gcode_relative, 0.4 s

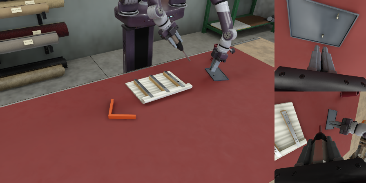R 439 -83 1002, 15 59 -80, -4 81 59, 33. L 512 155 811, -8 -25 -96, 96 -28 -1, 8. Base. Camera 1409 -864 1543, -71 39 -58, 48 88 1

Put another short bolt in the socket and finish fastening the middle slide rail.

T1 G91 G1 X0.0 Y0.0 Z0.0 A0.0 B0.0 C0.0 S0.0
T2 G91 G1 X2.7 Y6.9 Z-21.0 A0.1 B-0.3 C2.8 S8.9
